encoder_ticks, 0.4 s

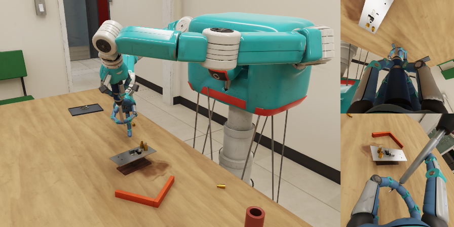R joints 30 68 -54 122 54 -19 110, 433 -175 858, 49 71 -50, 74 -65 -20, 0, tips 0 -5 111, 76 0 122, 0 6 111, -75 0 122. L joints 97 9 -70 44 -62 83 50, 483 -111 1005, -28 -42 -87, 96 -11 -26, 20, tips 0 16 122, 17 0 121, 0 -18 121, -16 0 122. Torso joints 423. Base. Camera 912 726 1315, -56 -73 -38, -79 61 1
2385,2819,1436,3436,2666,1832,3302,0,0,-5,111,76,0,122,0,6,111,-75,0,122,3148,2151,1254,2554,1340,2989,2622,20,0,16,122,17,0,121,0,-18,121,-16,0,122,423,0,0,2048

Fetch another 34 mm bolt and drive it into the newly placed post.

2384,2821,1438,3438,2665,1831,3303,0,0,0,106,76,0,122,0,-1,107,-76,0,122,3151,2158,1245,2568,1346,2979,2723,5,0,-13,99,-21,4,88,1,18,91,22,4,89,423,0,0,2048
